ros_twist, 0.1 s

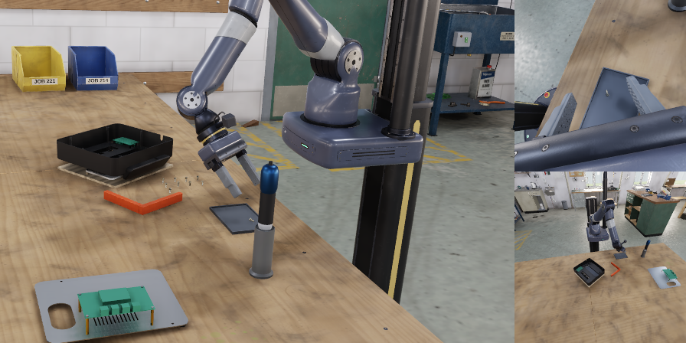R 412 264 87, -43 53 -73, 82 57 -7, 74. Base. Camera 1029 1664 664, -39 -86 -33, -92 39 8

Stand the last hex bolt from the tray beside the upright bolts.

twist: {linear: {x: -0.024, y: 0.009, z: -0.038}, angular: {x: 0.56, y: 0.24, z: -0.06}}
gripper: {position: 0.066}
cmd_vel: {linear: {x: 0.000, y: 0.000}, angular: {z: 0.00}}
